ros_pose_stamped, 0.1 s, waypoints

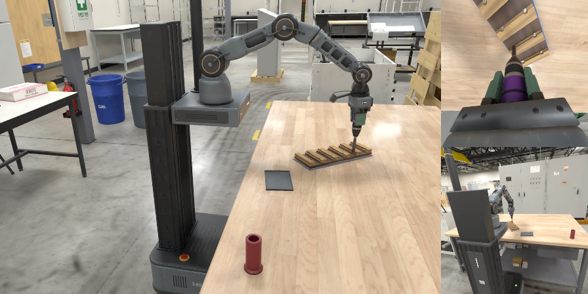R 645 4 163, 5 2 -100, -26 97 1, 36. Base. Camera 436 -1423 616, -23 90 -38, 97 24 -3
pose: {position: {x: 0.6449, y: 0.0040, z: 0.1634}, orientation: {x: -0.131, y: 0.991, z: 0.006, w: 0.025}}
gripper: {position: 0.0358}
base: {forward: 0.0000, left: 0.0000, turn_left: 0.000}

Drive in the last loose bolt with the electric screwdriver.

pose: {position: {x: 0.6449, y: 0.0044, z: 0.1602}, orientation: {x: -0.129, y: 0.991, z: 0.006, w: 0.028}}
gripper: {position: 0.0257}
base: {forward: 0.0002, left: 0.0000, turn_left: 0.001}
